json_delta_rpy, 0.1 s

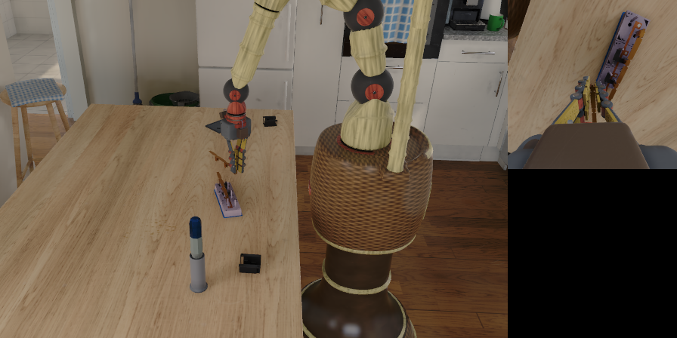R 457 -17 90, 0 -1 -100, 78 62 0, 10. Base. Camera 330 1503 944, 4 -87 -49, -100 -5 1

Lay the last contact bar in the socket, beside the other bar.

{"arm": {"position": {"x": -1.5, "y": 19.6, "z": 4.3}, "rotation": {"roll": 0.3, "pitch": -0.2, "yaw": -2.3}, "grip": 0.00}}
